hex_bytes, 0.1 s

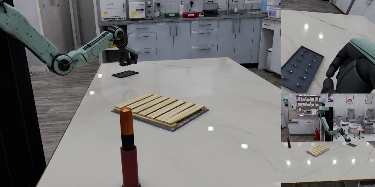R -104 371 1639, -18 97 19, 74 0 68, 0, tips 23 45 128, 24 68 130, 8 53 89, -13 49 80. Base. Camera 445, -2 32 95, 100 5 0

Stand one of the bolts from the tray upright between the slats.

7F87FB819800800800FF1800800800800800800800800800800800800800800800
